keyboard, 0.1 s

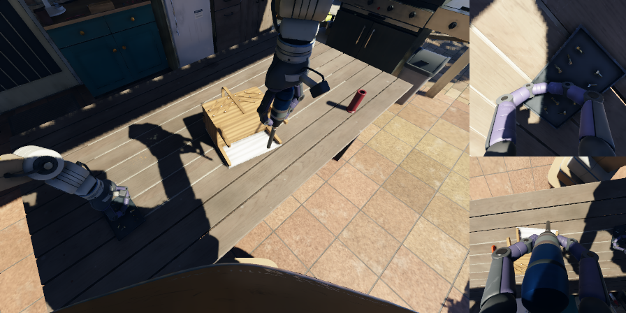R 99 324 336, 0 100 0, -87 0 -50, 24, tips 0 -21 145, 0 20 145. L -378 667 251, 17 98 5, -5 6 -100, 0, tips 0 8 130, 0 -6 130. Base. Head 0 55. Camera 670, 0 82 57, 100 0 0

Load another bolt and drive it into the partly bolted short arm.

R> d10 f1 w2 x15 L> r8
